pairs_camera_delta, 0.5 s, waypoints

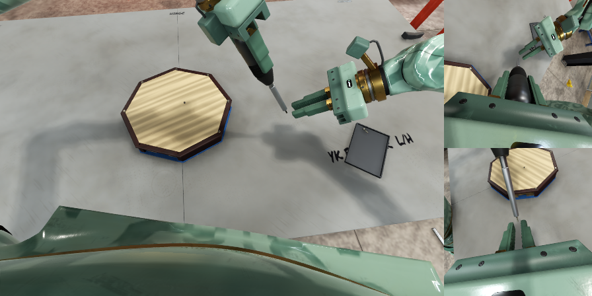R 179 -91 434, -73 20 66, 11 -91 41, 14. L 64 -157 333, 56 43 71, 43 58 -69, 36. Base. Camera 487, 0 -43 -90

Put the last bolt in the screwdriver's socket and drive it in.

R: position x=+42 y=+2 z=+6 rotation rx=+27.5 ry=-4.1 rz=-31.1 grip=-5 | L: position x=-61 y=+26 z=-12 rotation rx=+1.7 ry=-9.9 rz=+5.0 grip=-22 | base forward=+0 left=+0 turn_left=+0.0
